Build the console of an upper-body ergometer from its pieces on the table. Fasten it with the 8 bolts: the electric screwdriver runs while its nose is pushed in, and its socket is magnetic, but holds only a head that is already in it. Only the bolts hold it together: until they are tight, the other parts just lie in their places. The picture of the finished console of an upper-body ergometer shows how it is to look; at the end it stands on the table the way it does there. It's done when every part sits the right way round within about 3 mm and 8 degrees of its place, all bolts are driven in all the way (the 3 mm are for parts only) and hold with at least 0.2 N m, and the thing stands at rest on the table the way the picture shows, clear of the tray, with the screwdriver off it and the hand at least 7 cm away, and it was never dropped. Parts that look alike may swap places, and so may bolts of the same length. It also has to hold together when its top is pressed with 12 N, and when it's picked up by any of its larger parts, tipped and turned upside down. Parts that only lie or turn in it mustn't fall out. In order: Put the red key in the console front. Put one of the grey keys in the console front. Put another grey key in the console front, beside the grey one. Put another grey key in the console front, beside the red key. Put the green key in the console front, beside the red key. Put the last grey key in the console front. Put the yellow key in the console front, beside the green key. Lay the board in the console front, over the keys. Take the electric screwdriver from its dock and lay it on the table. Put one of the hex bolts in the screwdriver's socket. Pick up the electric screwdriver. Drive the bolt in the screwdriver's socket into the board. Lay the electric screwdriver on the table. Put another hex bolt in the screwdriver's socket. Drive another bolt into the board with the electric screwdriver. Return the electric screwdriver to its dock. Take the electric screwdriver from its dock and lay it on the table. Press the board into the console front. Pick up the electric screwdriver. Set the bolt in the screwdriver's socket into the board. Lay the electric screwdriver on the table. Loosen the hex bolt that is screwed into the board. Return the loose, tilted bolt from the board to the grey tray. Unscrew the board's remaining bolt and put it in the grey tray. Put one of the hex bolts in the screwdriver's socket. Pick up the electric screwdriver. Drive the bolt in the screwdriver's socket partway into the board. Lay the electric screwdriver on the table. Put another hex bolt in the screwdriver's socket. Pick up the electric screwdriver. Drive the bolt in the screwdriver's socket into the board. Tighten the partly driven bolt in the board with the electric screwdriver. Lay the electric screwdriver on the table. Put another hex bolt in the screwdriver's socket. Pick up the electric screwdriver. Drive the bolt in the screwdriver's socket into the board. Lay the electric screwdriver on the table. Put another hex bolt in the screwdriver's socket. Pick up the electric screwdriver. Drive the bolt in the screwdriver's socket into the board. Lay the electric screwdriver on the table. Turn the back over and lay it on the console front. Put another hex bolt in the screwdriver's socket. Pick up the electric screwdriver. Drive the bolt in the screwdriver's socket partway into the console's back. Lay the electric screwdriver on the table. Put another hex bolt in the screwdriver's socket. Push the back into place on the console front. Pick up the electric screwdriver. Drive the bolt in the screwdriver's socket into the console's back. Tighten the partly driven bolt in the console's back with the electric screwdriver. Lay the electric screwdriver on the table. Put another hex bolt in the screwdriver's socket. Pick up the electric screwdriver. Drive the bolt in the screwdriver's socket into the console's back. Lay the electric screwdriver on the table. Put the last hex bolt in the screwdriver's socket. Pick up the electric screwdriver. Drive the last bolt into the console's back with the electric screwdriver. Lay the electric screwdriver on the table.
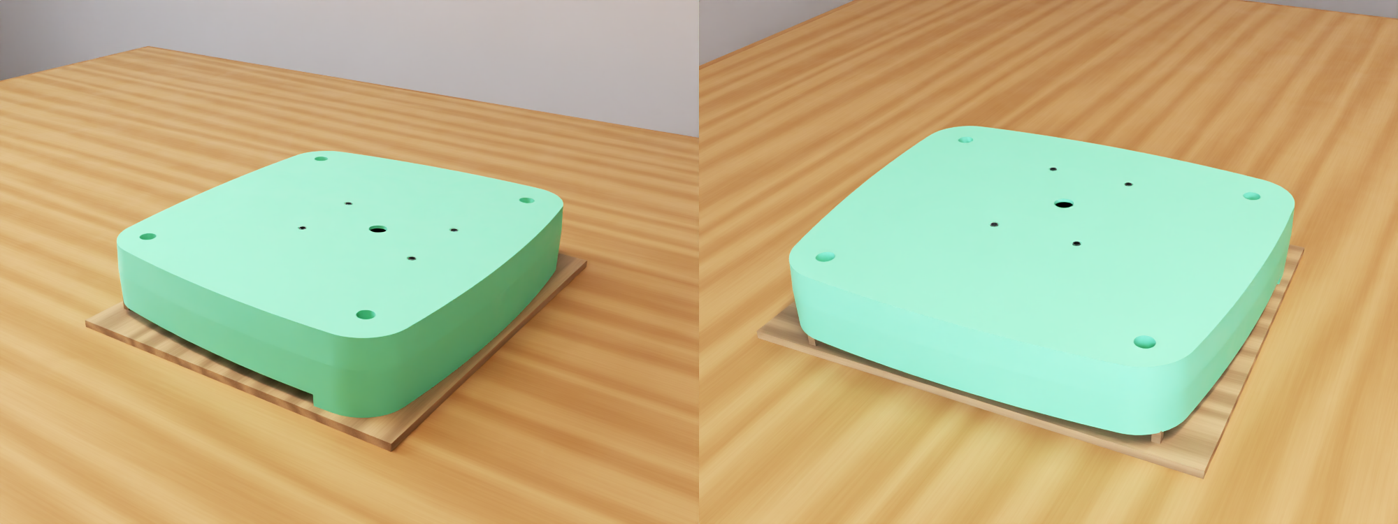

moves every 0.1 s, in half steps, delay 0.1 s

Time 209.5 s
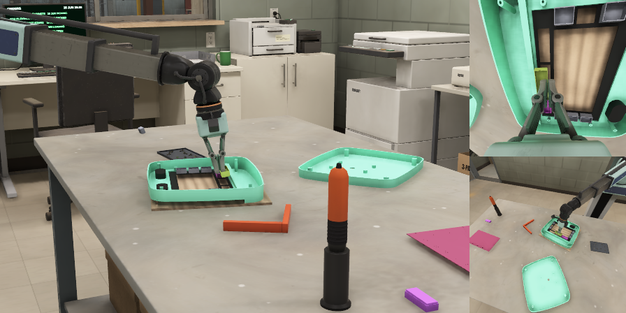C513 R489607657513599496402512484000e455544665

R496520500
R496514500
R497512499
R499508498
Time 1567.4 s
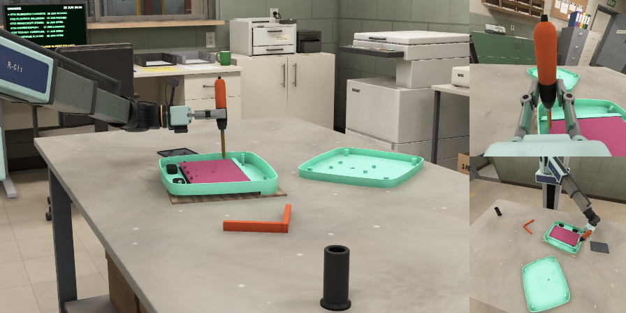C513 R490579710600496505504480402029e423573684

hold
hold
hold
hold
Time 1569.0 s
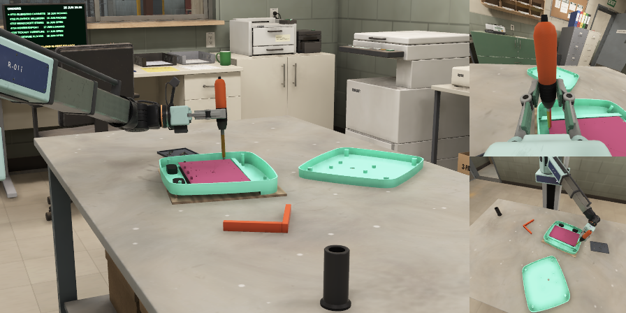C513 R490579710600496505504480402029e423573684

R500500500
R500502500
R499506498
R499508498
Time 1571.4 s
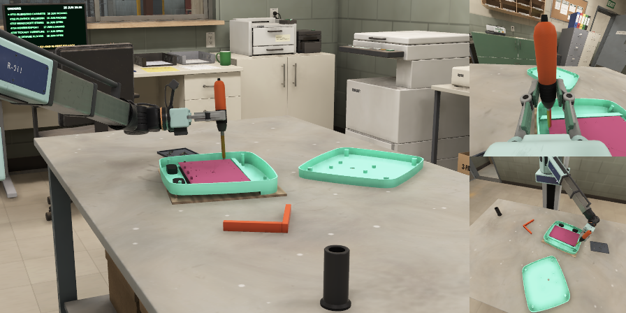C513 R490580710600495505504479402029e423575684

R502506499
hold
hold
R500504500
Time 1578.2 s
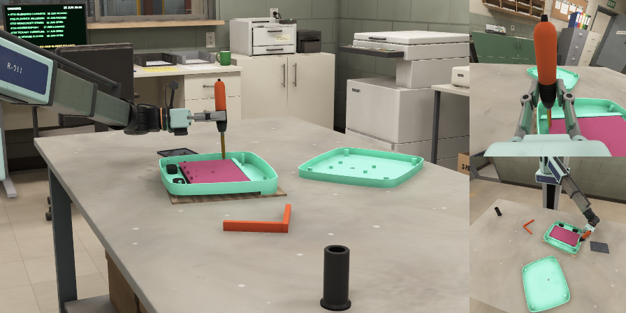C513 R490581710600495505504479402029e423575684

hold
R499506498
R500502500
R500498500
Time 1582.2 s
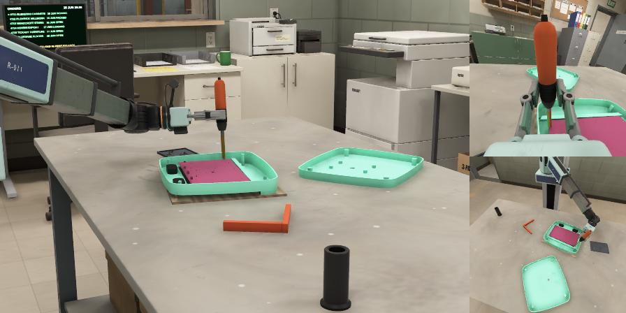C513 R490580710600496505504479402029e423574684

hold
hold
hold
R500506500
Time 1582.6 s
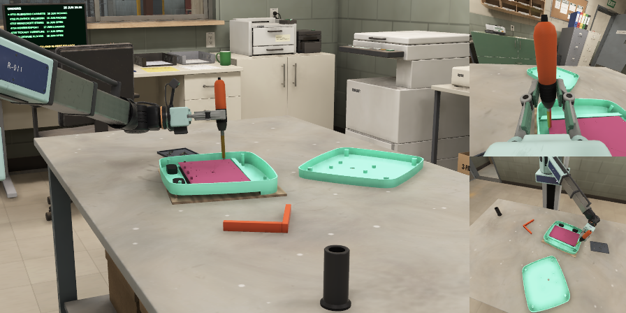C513 R490580710600496505504479402029e423574684

hold
R500508500
hold
hold
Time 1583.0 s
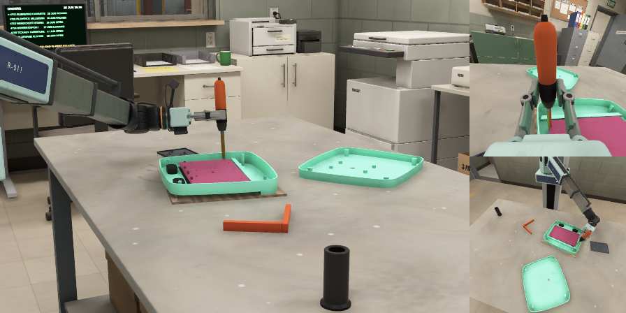C513 R490580710600496505504479402029e423574684

hold
R499508498503500501500
R500508496505500502500
R502508493506500504500
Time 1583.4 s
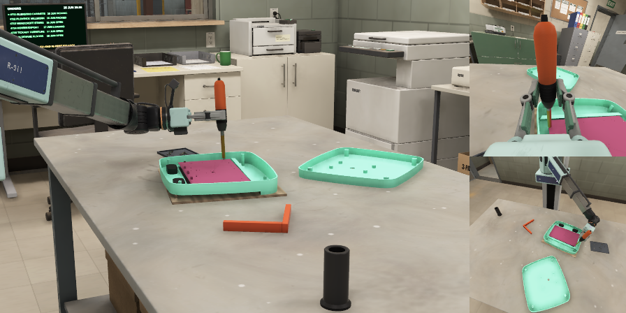C513 R490580709600495505504480402029e423575684

R502506493508500503500
R501506491508500503500
R501508491508500503500
R502508493506500504500
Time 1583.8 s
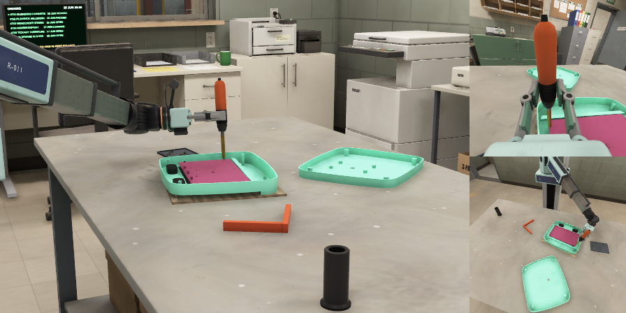C513 R490580708600496505504483401029e423574683

R502508493506502504500
R502508493506502504500
R503508490506502504500
R503508490506500504500
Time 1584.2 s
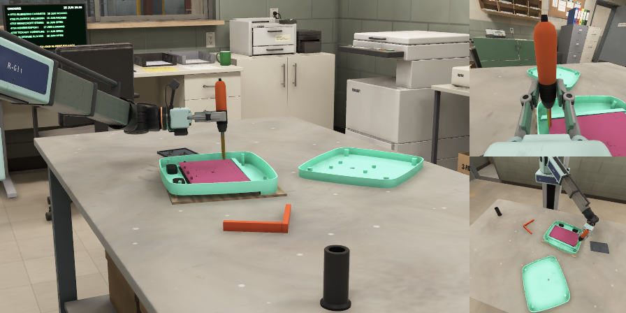C513 R490580707600497504504488401029e423574682

R503508490506500504500
R501508491506500504500
R501508491506502504500
R501508491
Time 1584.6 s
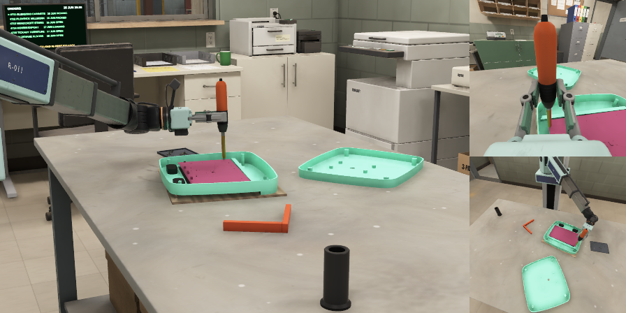C513 R490580706600497505505492400029e423574680

hold
hold
R501510497499500503500
R501510497
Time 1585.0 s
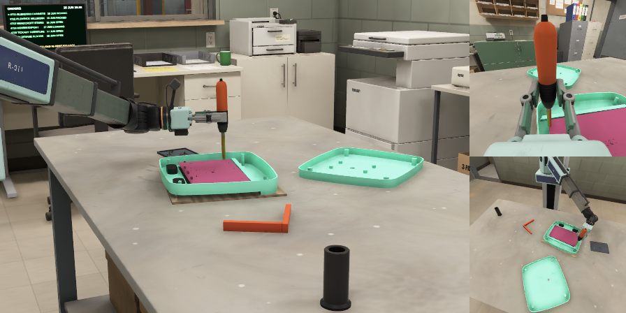C513 R491580705600498504504494400029e423573680

R499508498
hold
hold
hold
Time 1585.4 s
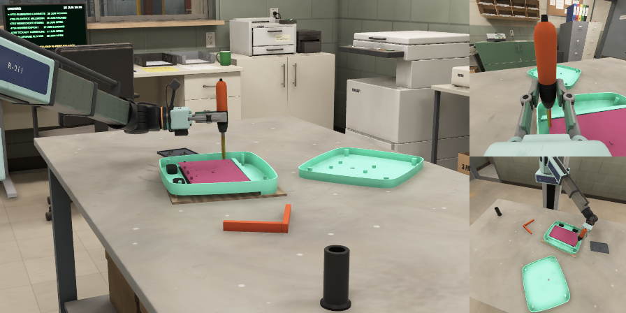C513 R490580705600497505504494400029e423574680

hold
hold
hold
hold
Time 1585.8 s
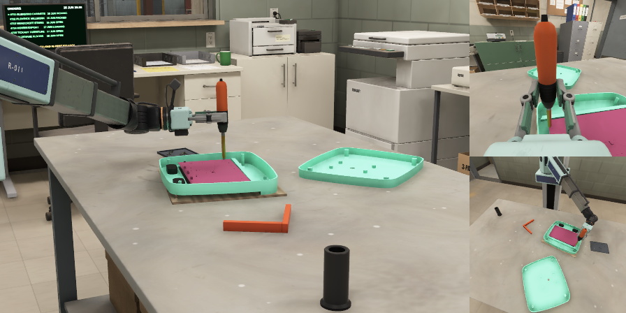C513 R491580705600497505504494400029e423574680

hold
hold
R501504497
R499498498
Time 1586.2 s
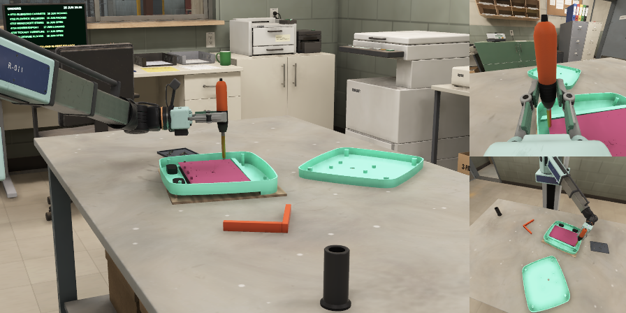C513 R490580705600497505504494400029e423573680

R499496498
hold
hold
hold
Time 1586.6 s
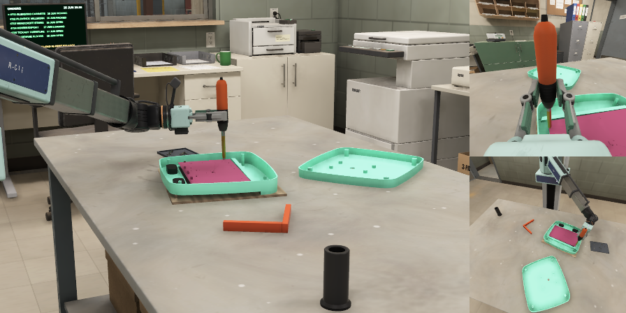C513 R491579705600498504504494400029e423573680

hold
hold
hold
hold
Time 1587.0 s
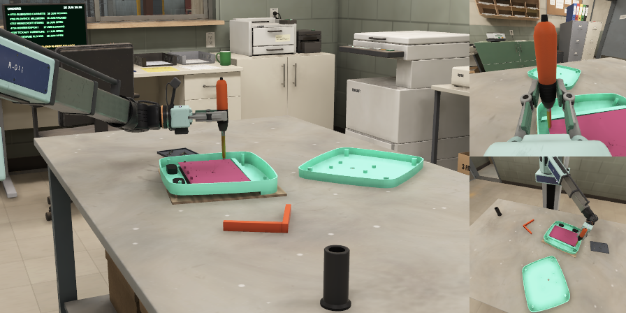C513 R491579705600498504504494400029e423572680

hold
hold
hold
hold
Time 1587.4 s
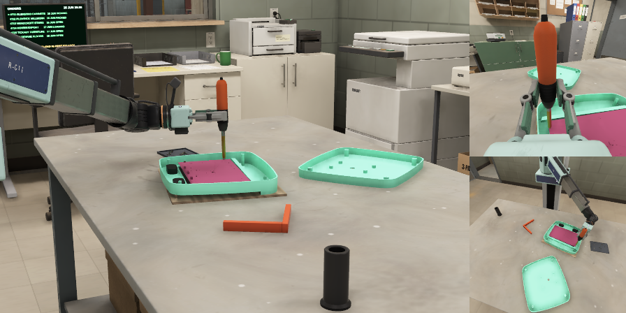C513 R491579705600498504504494400029e423572680

hold
hold
hold
hold
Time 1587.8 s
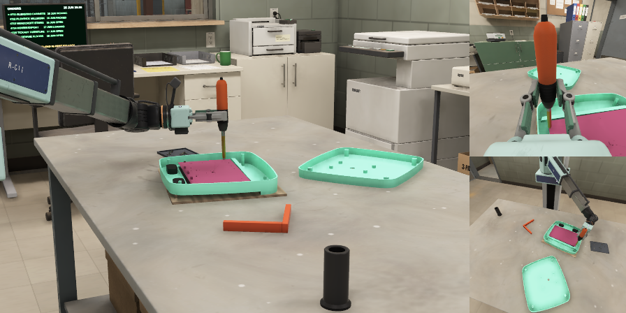C513 R491579705600498504504494400029e423572680

hold
hold
hold
hold
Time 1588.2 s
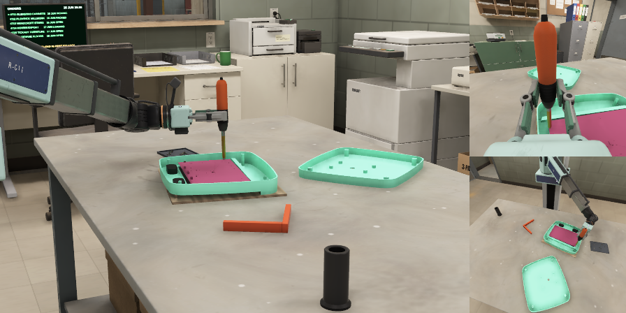C513 R491579705600498504504494400029e423572680

hold
hold
hold
hold
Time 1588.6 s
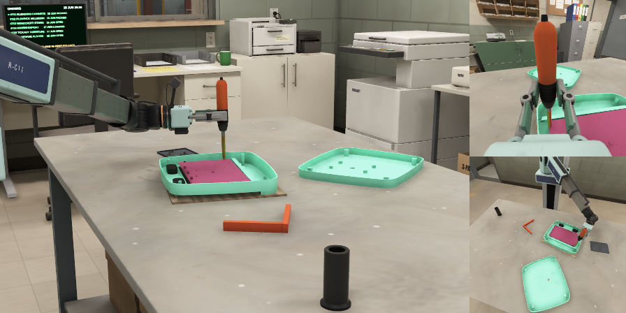C513 R491579705600498504504494400029e423572680

hold
hold
hold
hold
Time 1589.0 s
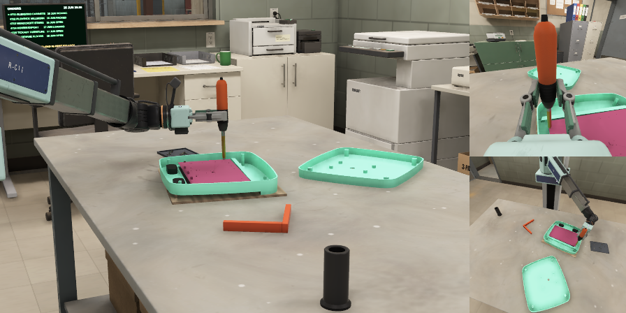C513 R491579705600498504504494400029e423572680

hold
hold
hold
hold
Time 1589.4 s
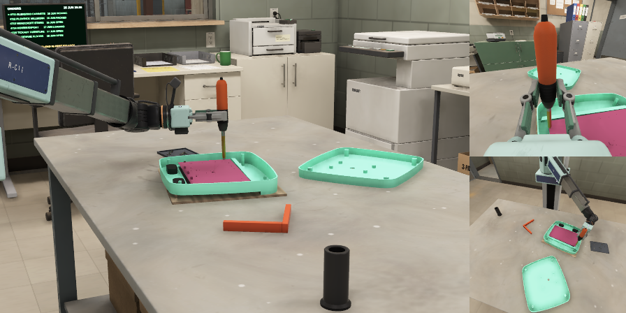C513 R491579705600498504504494400029e423572680

hold
hold
hold
hold
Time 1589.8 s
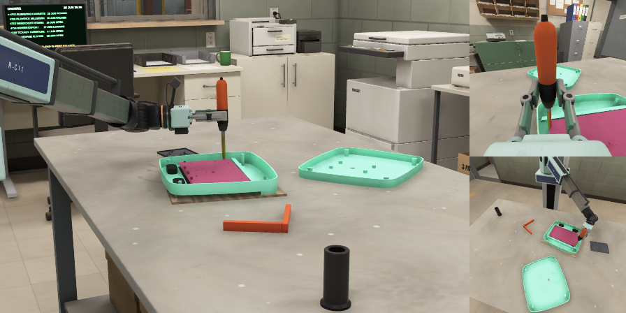C513 R491579705600498504504494400029e423572680

hold
hold
hold
hold
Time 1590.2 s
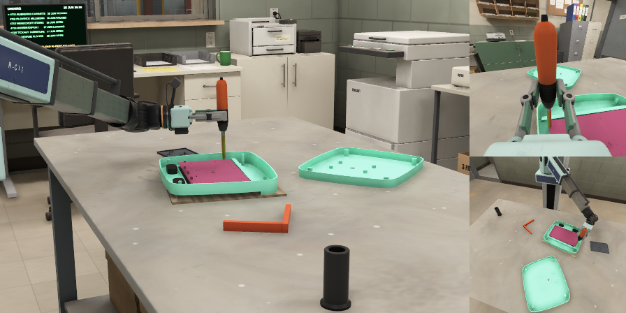C513 R491579705600498504504494400029e423572680

R498502501496500501500
R499502503
R499504503494500500500
R497504503
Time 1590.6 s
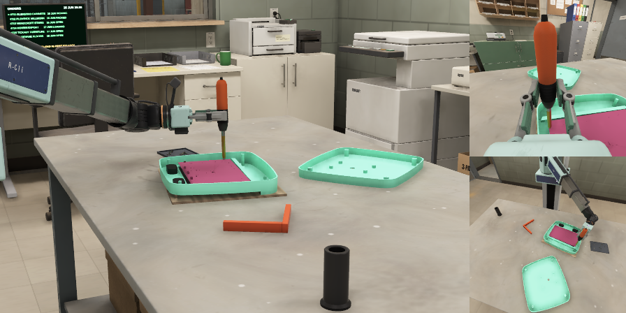C513 R491579705600498505504493400029e423572680

R497504503494500500500
R500504504
R500504504494502502500
hold
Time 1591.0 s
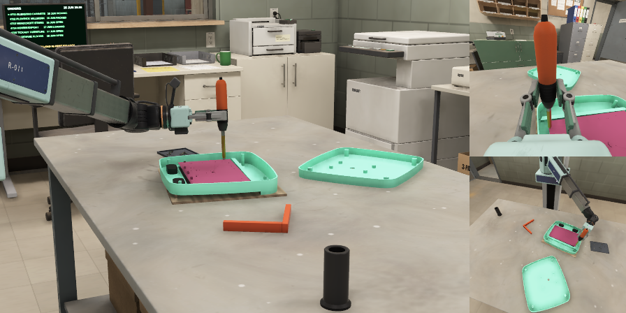C513 R490579706600497505504491401029e423573681

R500504504496500500500
R499504503496500500500
R500502504
R500502504496500501500
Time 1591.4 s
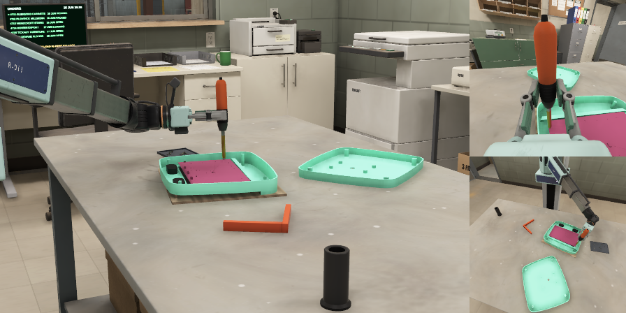C513 R490579707600497504504488401029e423573681

R500502504496500501500
R500502504496500500500
R499502503496500500500
R499502503
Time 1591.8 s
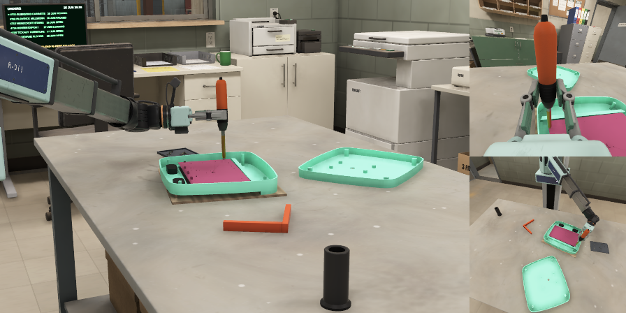C513 R490579708600497504504486401029e423573682

R497502503496500500500
R498502505
R498502505496500500500
hold
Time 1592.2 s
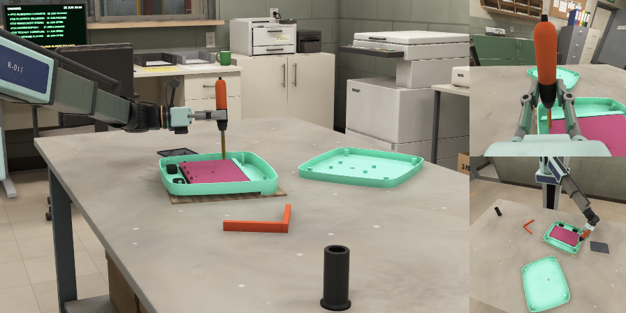C513 R490579708600496505504483401029e423573683

R500500504496500501500
hold
R499500503498500501500
hold
